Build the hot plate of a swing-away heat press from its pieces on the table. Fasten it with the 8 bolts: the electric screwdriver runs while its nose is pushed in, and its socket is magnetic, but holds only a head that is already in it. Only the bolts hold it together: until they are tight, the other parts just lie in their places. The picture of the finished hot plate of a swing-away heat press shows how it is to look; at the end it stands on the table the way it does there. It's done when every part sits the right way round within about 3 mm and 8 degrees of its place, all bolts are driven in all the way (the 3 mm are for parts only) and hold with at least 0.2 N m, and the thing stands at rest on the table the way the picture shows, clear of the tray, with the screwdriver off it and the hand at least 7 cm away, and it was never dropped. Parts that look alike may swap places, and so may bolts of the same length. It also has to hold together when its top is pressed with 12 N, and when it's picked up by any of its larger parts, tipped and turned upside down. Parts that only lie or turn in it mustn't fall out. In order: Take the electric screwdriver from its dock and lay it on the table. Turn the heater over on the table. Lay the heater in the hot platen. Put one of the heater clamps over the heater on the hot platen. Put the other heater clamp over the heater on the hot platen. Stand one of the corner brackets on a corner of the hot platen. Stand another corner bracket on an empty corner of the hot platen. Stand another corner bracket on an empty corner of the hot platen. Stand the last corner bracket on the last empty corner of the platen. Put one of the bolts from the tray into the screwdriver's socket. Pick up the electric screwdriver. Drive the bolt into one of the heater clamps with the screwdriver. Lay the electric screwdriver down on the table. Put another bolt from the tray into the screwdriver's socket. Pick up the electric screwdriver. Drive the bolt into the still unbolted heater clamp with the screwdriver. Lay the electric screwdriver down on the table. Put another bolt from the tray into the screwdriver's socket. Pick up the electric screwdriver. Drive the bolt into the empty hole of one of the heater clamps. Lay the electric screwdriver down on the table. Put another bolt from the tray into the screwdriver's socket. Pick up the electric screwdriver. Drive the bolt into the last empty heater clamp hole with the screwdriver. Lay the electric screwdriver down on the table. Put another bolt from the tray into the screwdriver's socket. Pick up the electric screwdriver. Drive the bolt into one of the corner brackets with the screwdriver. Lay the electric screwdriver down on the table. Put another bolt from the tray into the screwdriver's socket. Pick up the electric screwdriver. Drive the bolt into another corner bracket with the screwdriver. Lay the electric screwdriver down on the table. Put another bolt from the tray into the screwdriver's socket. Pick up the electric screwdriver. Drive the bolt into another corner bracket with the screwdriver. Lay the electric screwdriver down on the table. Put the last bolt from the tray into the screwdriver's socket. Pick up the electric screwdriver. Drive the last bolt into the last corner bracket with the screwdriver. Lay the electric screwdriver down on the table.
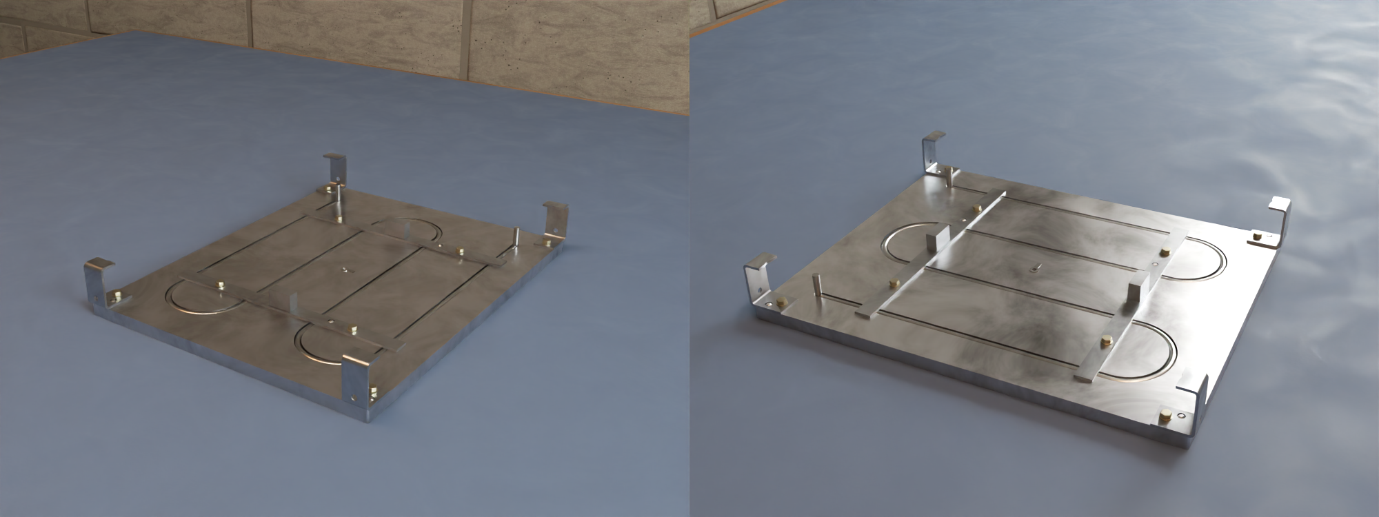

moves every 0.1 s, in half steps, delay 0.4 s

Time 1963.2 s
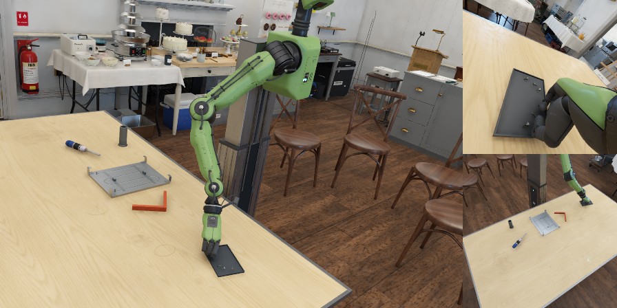C524 R518724539500600501500501400003t518534607i518560608m507544574r490540566e494621606

hold
R500500500
hold
hold
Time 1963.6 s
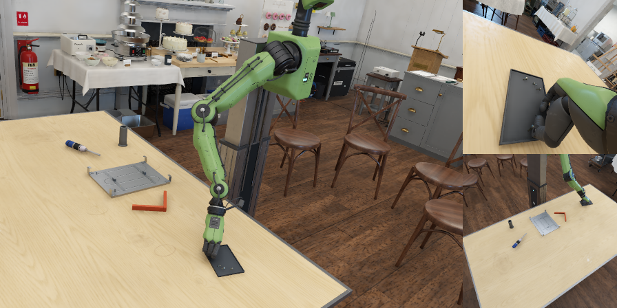C524 R519725539500600502492502400003t518534607i518560608m507544574r490540566e495623607

hold
R500500500
R500502500
hold
R500504500
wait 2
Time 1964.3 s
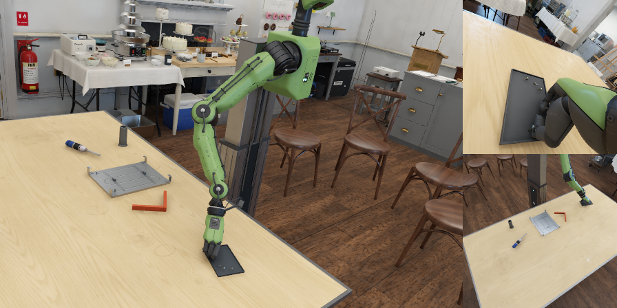C524 R519725539500600502493502400003t518534607i518560608m507544574r490540566e496624607

R500502502500498500500
hold
hold
hold
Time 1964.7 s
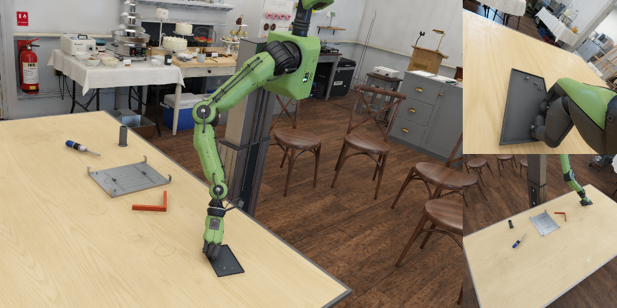C524 R519726539500600501493501400003t518534607i518560607m507544574r490540566e496624607

Rt500504500i501496501
hold
Rt500504500i500496501
Ri500495500
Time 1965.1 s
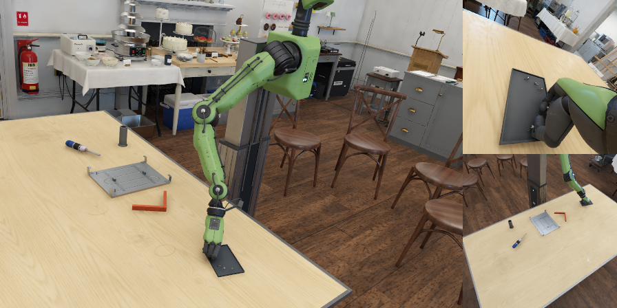C524 R519726539500600501494501400003t518534607i518560607m507544574r490540566e496624607

Ri500495500
Rt500502500
Rt499504500
Rt500501498i500499499
